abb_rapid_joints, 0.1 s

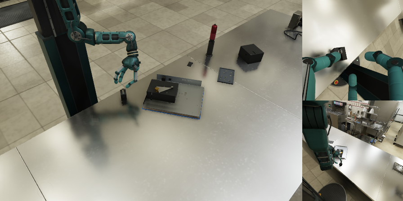R joints -53 -2 90 -36 -80 -164, 309 111 105, -1 -62 -79, -87 -39 32, 58, tips 0 -37 152, 32 19 153, -32 19 152. Torso joints 821. Base. Camera 1175 -422 932, -55 47 -69, 66 75 0
MoveAbsJ [-53.1,-1.9,89.8,-35.7,-79.6,-164.4], vmax, fine, tool0;
g_MoveTo 57.7;
Set_thumb [0.0,-37.1,152.1];
Set_index [32.3,18.6,152.6];
Set_middle [-32.1,18.5,152.5];
Set_torso [820.8];
Set_base [0.0,0.0,0.0];

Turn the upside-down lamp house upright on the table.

MoveAbsJ [-42.3,1.0,89.8,-28.7,-82.0,-160.9], vmax, fine, tool0;
g_MoveTo 57.6;
Set_index [31.8,18.7,152.6];
Set_middle [-32.2,18.2,152.4];
